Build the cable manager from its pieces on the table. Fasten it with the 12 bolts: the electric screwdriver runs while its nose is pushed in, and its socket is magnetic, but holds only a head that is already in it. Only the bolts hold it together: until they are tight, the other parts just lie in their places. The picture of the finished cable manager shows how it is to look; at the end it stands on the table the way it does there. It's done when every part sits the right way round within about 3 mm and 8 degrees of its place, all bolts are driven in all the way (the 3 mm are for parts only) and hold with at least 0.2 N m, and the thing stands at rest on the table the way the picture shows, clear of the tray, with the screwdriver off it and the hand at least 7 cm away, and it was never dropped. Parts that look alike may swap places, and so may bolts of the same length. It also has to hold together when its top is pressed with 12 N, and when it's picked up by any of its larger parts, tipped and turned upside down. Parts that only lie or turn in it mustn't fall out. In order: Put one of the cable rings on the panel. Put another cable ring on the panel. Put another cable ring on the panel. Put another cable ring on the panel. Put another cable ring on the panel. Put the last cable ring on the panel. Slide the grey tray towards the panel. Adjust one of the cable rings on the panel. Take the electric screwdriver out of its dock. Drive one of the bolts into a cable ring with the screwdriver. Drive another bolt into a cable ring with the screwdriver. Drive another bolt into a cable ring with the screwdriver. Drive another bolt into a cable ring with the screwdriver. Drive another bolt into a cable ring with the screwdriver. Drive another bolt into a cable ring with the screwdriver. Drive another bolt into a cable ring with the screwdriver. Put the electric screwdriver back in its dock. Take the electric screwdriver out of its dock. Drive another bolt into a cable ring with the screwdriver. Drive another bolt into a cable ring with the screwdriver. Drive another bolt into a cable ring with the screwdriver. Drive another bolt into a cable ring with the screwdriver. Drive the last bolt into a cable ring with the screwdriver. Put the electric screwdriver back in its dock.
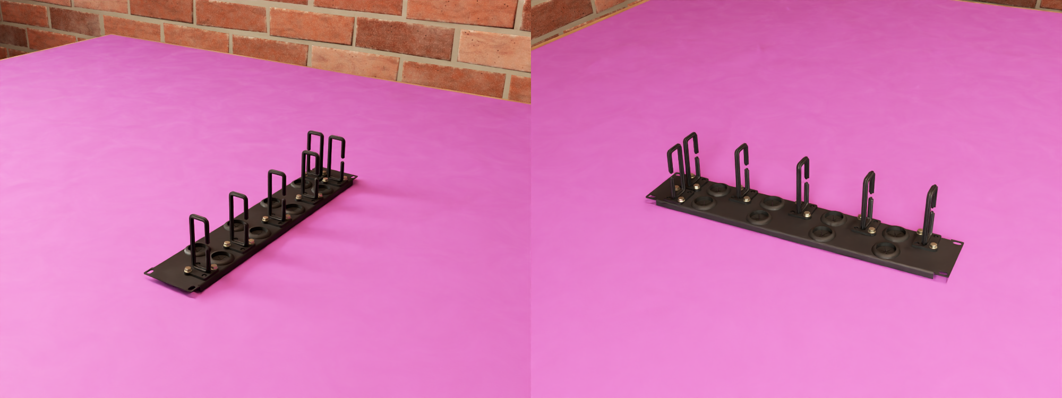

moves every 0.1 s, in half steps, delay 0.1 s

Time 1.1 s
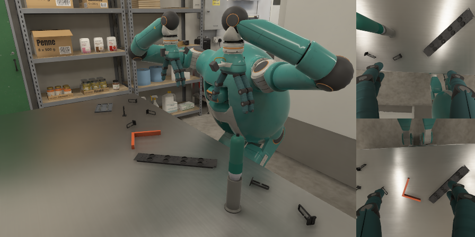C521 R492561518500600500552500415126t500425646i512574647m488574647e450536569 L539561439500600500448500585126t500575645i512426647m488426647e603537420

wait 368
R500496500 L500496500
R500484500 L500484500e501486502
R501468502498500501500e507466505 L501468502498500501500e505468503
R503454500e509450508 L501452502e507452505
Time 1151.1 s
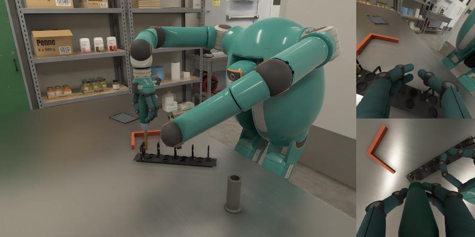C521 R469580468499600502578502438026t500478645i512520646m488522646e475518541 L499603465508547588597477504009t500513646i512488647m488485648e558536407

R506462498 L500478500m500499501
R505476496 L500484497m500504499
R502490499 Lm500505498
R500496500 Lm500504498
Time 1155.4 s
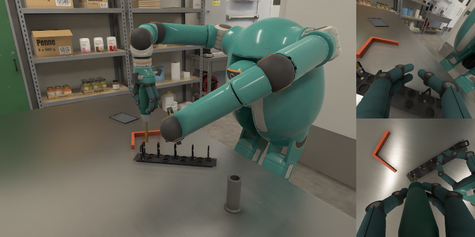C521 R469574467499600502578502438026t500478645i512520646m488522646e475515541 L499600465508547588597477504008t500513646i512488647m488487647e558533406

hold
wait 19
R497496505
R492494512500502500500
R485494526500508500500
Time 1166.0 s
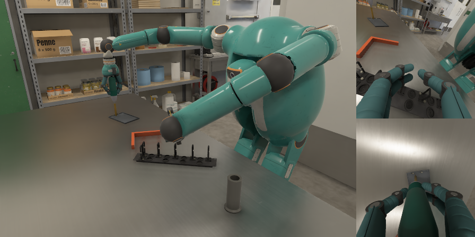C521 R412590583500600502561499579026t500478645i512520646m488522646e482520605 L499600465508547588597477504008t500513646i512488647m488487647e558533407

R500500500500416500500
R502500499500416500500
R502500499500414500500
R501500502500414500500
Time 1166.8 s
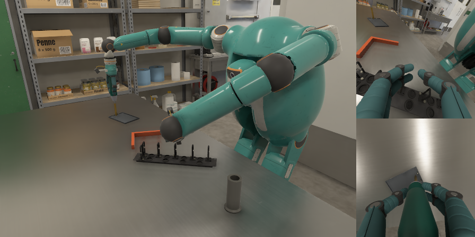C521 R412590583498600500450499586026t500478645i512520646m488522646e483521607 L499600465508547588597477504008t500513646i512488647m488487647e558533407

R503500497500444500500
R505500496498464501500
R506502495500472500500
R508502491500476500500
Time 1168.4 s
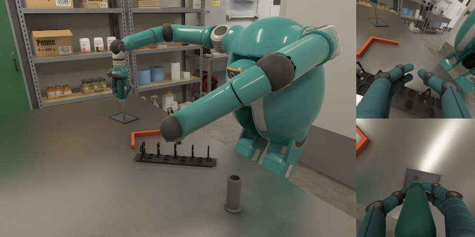C521 R427590567498600499411499545026t500478645i512520646m488522646e487518612 L499600465508547588597477504008t500513646i512488647m488487647e558533407

R516500482
R510500490
hold
R502500499
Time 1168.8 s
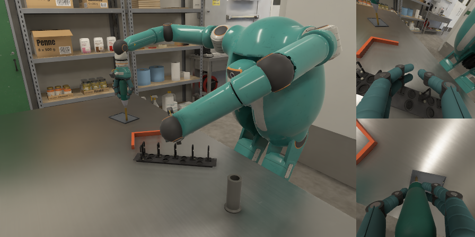C521 R431590563498600499411499545026t500478645i512520646m488522646e487518612 L499600465508547588597477504008t500513646i512488647m488487647e558533407

R502500499m500478492
R502500499500500500500
hold
hold
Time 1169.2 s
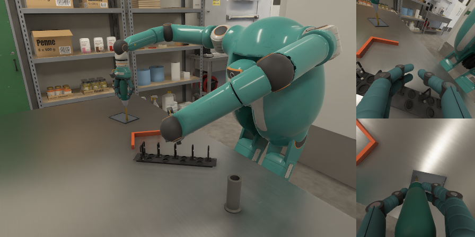C521 R431590562498600499411498545026t500478645i512520646m488522646e487518612 L499600465508547588597477504008t500513646i512488647m488487647e558533407

Re501544507
hold
hold
hold
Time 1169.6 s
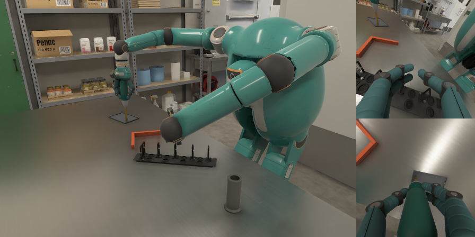C521 R431589562498600499411499545026t500478645i512520646m488522646e487523613 L499600465508547588597477504008t500513646i512488647m488487647e558533406

Rm500477491
hold
hold
hold
hold
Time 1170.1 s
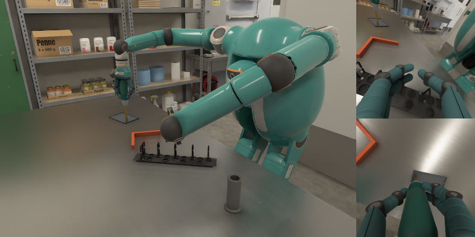C521 R431590562498600499411499545026t500478645i512520646m488522646e487523613 L499600465508547588597477504008t500513646i512488647m488487647e558533407

hold
hold
hold
hold
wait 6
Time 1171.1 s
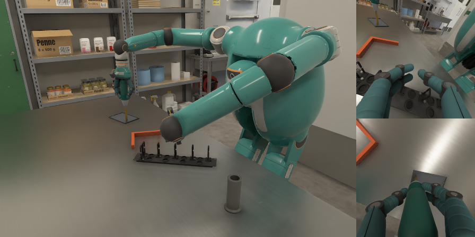C521 R431590562498600499411499545026t500478645i512520646m488522646e487523613 L499600465508547588597477504008t500513646i512488647m488487647e558533407

hold
hold
hold
hold
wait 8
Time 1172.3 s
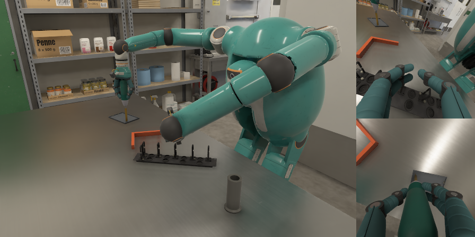C521 R431590562498600499411499545026t500478645i512520646m488522646e487523613 L499600465508547588597477504008t500513646i512488647m488487647e558533407

hold
hold
hold
hold
hold
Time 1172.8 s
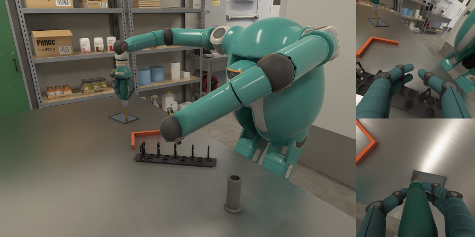C521 R431590562498600499411499545026t500478645i512520646m488522646e487523613 L499600465508547588597477504008t500513646i512488647m488487647e558533407

hold
hold
hold
hold
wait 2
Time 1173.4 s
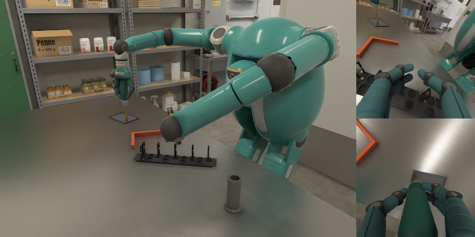C521 R431590562498600499411499545026t500478645i512520646m488522646e487523613 L499600465508547588597477504008t500513646i512488647m488487647e558533407

hold
hold
R502500499
R505500496
R506500495
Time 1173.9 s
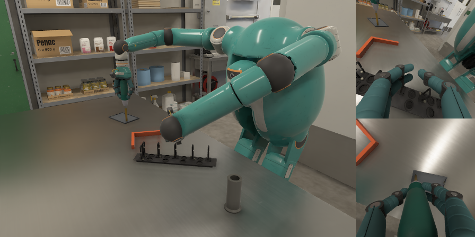C521 R432590562498600499411499545026t500478645i512520646m488522646e487523613 L499600465508547588597477504008t500513646i512488647m488487647e558533407

R508500494500498500500
R508498494500494500500
R506498495500488500500
R503498497500480500500
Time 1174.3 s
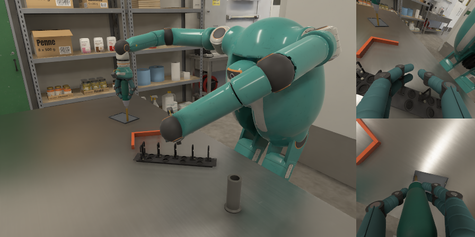C521 R433590561498600499409498541026t500478645i512520646m488522646e487523614 L499600465508547588597477504008t500513646i512488647m488487647e558533407

R503498500499478498500
R503494503499480498500
R501486504500486500500
R502476506
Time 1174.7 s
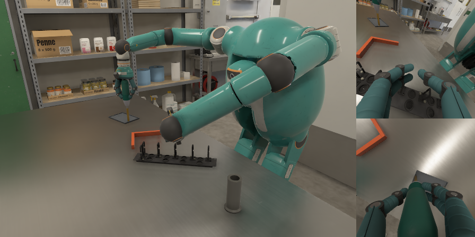C521 R434589561498600498404499529026t500478645i512520646m488522646e488522614 L499600465508547588597477504008t500513646i512488647m488487647e558533407

R502468509497508500500
R502470512497526500500
R500476513496540498500
R497482513493554498500
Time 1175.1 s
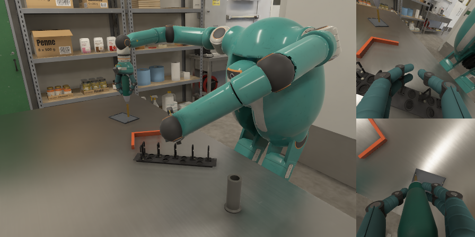C521 R434584563498600497408499539026t500478645i512520646m488522646e489520616 L499600465508547588597477504008t500513646i512488647m488487647e558533407

R496488514492562499500
R497490515492566499500
R497490515492566496500
R496490514492566496500
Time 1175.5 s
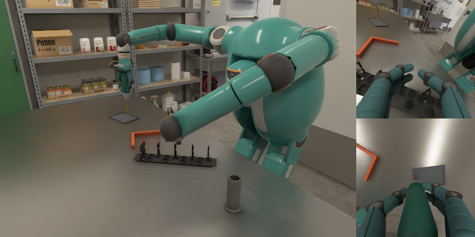C521 R433581566497600492435504576026t500478645i512520646m488522646e492517618 L499600465508547588597477504008t500513646i512488647m488487647e558533407

R496490514492566496500
R496490514491566495500
R495492512488568495500
R497494513489566493500
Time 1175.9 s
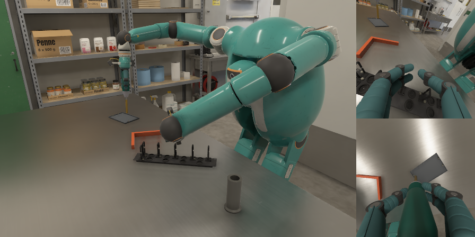C521 R432580569495599487480512597026t500478645i512520646m488522646e494514621 L499600465508547588597477504008t500513646i512488647m488487647e558533407

R497494513488566492500
R497492513488566492500
R497494513488566489500
R497496513488564489500
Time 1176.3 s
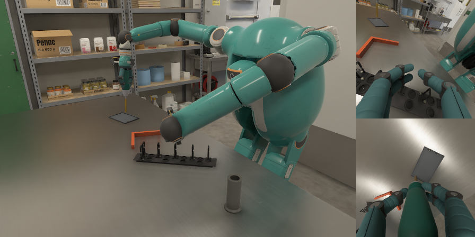C521 R431579571494598481529520594026t500478645i512520646m488522646e497511623 L499600465508547588597477504008t500513646i512488647m488487647e558533407

R497496513485564489500
R500496513485566489500
R500496513486566486500
R499496511484564484500
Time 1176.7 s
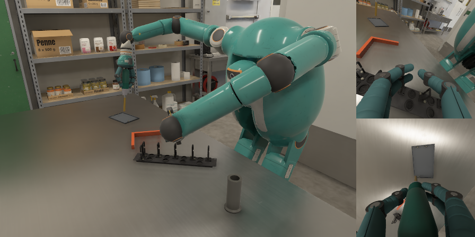C521 R431578574491596474571524566026t500478645i512520646m488522646e500508625 L499600465508547588597477504008t500513646i512488647m488487647e558533407

R498496510483564483500
R500498510483564483500
R502500512483562483500
R502500512482562481500
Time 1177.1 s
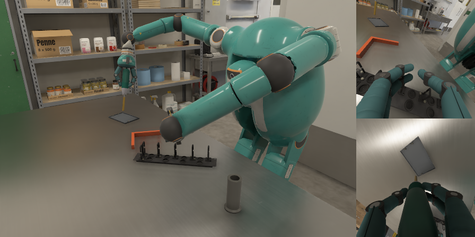C521 R430578576489593466597517517026t500478645i512520646m488522646e503505626 L499600465508547588597477504008t500513646i512488647m488487647e558533407

R502502512481562480500
R505504512481560480500
R505504512479558478500
R505506512478556477500
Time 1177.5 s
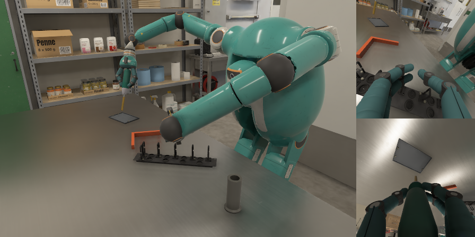C521 R431579578486590459597504476026t500478645i512520646m488522646e505502627 L499600465508547588597477504008t500513646i512488647m488487647e558533407

R506506513478556477500
R507508515477556475500
R509510514476554473500
R508512516474554472500
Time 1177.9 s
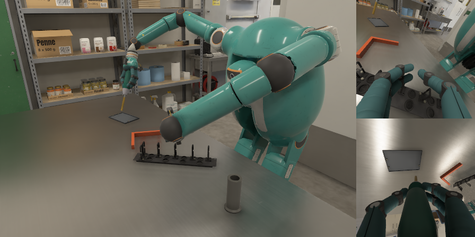C521 R432582581483584449573476436026t500478645i512520646m488522646e507499628 L499600465508547588597477504008t500513646i512488647m488487647e558533407

R510514515471552472500
R512516518470552470500
R515520521469550469500
R519524523467546470500
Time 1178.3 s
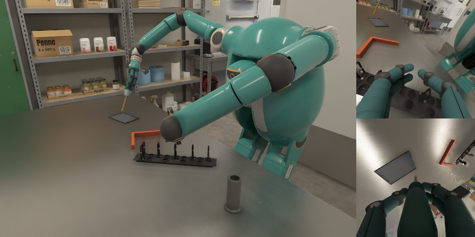C521 R434585584480577440542451423026t500478645i512520646m488522646e508499628 L499600465508547588597477504008t500513646i512488647m488487647e558533407

R523530525463544468500
R525530531462540469500m500478492
R529536535459534472500
R533542546458528477500
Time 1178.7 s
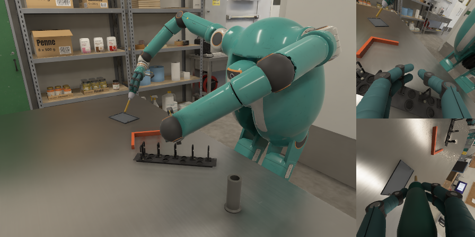C521 R439591590476564428504426433026t500478645i512519646m488522646e508501629 L499600465508547588597477504008t500513646i512488647m488487647e558533407

R534548550460520483500
R530548545465514490500
R526546535475508495500
R515538521483504498500e490554500
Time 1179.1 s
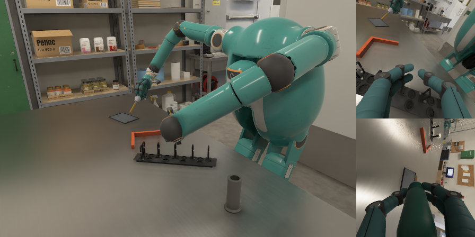C521 R446601600471546416487411456026t500478645i512519646m488522646e506514631 L499600465508547588597477504008t500513646i512488647m488487647e558533407

R508530509 Le498498501
R503520500
R497504497
hold
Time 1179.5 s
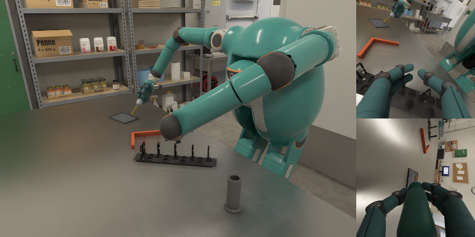C521 R447607602471541414486409461026t500478645i512519646m488522646e505523632 L499600465508547588597477504008t500513646i512488647m488487647e558533407

hold
R498496501
hold
hold
hold
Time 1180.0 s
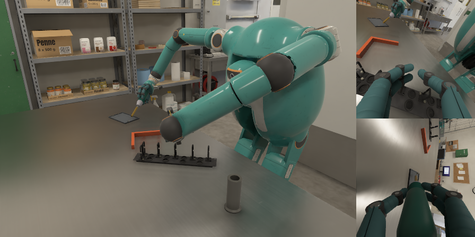C521 R447607602471541414486409461026t500478645i512519646m488522646e505523631 L499600465508547588597477504008t500513646i512488647m488487647e558533407

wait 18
R500498497
R498500488
R495500478
R493502469
R490504466
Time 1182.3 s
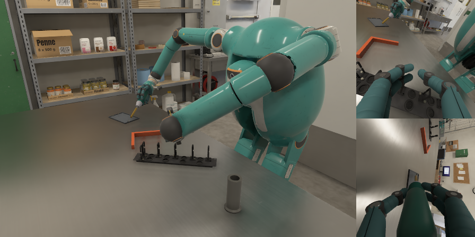C521 R446608598471541414486409461026t500478645i512519646m488522646e504523631 L499600465508547588597477504008t500513646i512488647m488487647e558533407

R492508475502500499500
R496510485e492504494
R496508493
R495506491
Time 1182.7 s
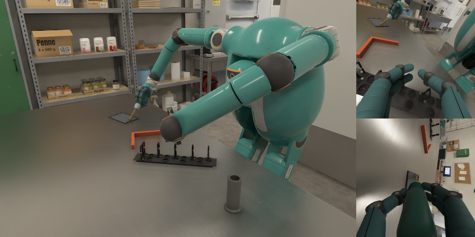C521 R444610593471542414486409461026t500478645i512519646m488522646e503524630 L499600465508547588597477504008t500513646i512488647m488487647e558533407

R497502490
R495500488i500481492
R495498488
R497498487
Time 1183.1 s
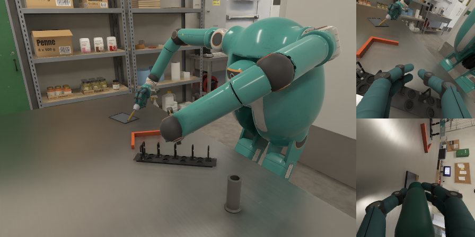C521 R444610591471542414486409461026t500477645i512519646m488521646e502525630 L499600465508547588597477504008t500513646i512488647m488487647e558533407

R500498487
R501498489
R499500493
R498500494501500502500
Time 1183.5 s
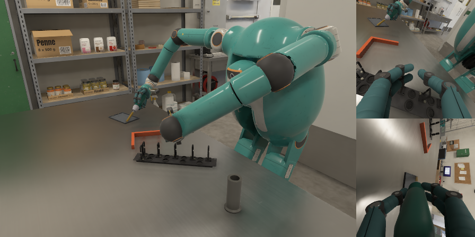C521 R443610589471542414486409461026t500477645i512519646m488521646e502524630 L499600465508547588597477504008t500513646i512488647m488487647e558533407

R496500495502498506500
R497500497505494512500
R499502496511484530500
R502502496517476546500
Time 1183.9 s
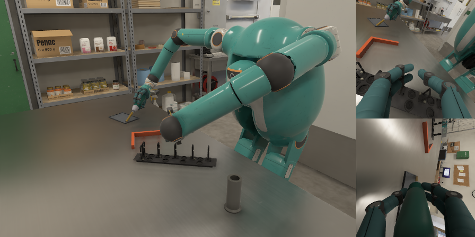C521 R443611589470542414494410458026t500477645i512519646m488521646e502524630 L499600465508547588597477504008t500513646i512488647m488487647e558533407

R502502496516478544500
R501500494511484530500
R501498494499502496500
R502494493485520460500
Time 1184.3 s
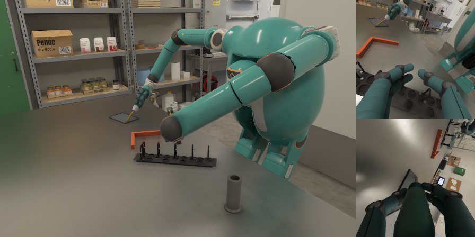C521 R443611588470543415518415451026t500477645i512519646m488521646e503524630 L499600465508547588597477504008t500513646i512488647m488487647e558533407

R502494493479528440500
R499494493477532434500t500528487
R498496494475532432500
R498496494475532435500
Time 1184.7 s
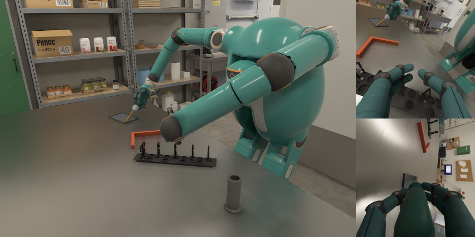C521 R443610588470542415474410464026t500477645i512519646m488521646e502523630 L499600465508547588597477504008t500513646i512488647m488487647e558533407

R496498495479528443500
R495498497483522457500
R496502498498502494500
R497504500511484532500
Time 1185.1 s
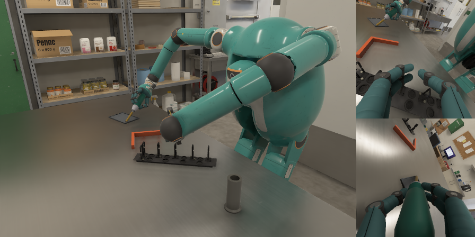C521 R443610588470541414440422484026t500477645i512519646m488521646e502524629 L499600465508547588597477504008t500513646i512488647m488487647e558533407

R499504498520472553500
R500502497522468562500
R502502496524468563500i500482493
R503504497524468563500e497500497
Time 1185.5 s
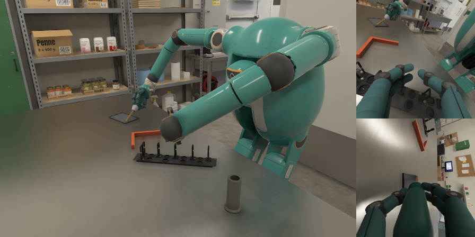C521 R442610588470542414479409463026t500477645i512519646m488521646e502525630 L499600465508547588597477504008t500513646i512488647m488487647e558533407

R503502500525466565500 Le500500500
R498498501524468563500
R504506505519474549500
R495488507511484532500
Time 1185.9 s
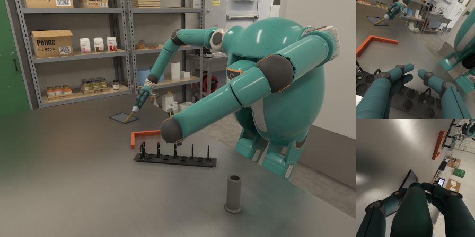C521 R443612588471543415530419449026t500477645i512519646m488521646e502525629 L500601465508547588597476504008t500513646i512488647m488487647e558534407

R499486508501498502500
R499482508492512475500
R498472510483524454500
R498468510479530443500
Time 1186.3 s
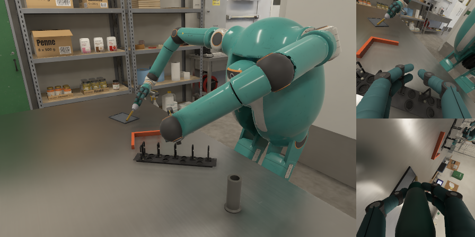C521 R442608590471543415526418450026t500477645i512519646m488521646e502523630 L499600465508547588597477504008t500513646i512488647m488487647e558533407

R498470507480526447500
R499478506485520460500
R499488506492512478500
hold
